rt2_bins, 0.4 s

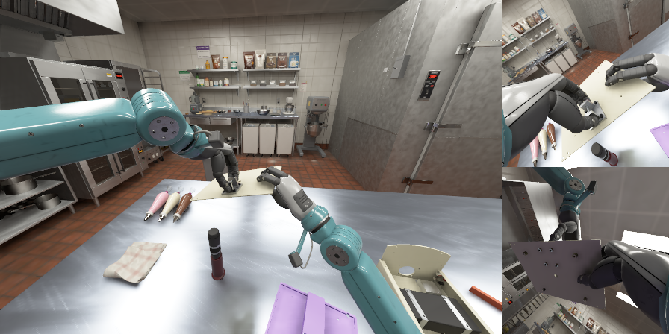R 547 -143 374, 91 39 -14, 4 26 97, 0, tips 14 44 124, 21 57 124, 3 55 125. L 551 -58 384, -1 -26 -97, -87 47 -11, 31, tips 15 -23 124, 20 -69 125, 5 -69 126. Base. Head -13 24. Camera 176 -22 592, 89 -21 -41, -23 -97 0

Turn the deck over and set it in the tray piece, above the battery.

0 126 129 122 157 109 110 255 128 128 128 128 128 128 128 128 128 130 127 133 159 110 110 214 128 128 128 128 128 128 128 128 128 128 128 128 128 128
